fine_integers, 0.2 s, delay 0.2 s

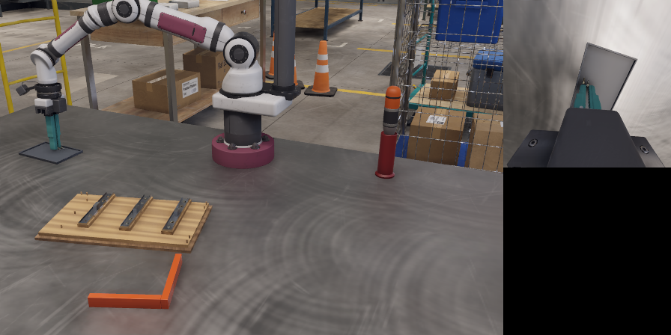R 177 -505 777, 8 1 -100, 99 14 8, 5. Camera 1176 582 1318, -82 -39 -41, -42 91 -1
17665,-50525,77710,20265,23325,941,491

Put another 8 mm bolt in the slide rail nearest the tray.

17666,-50523,78710,20268,23319,933,453
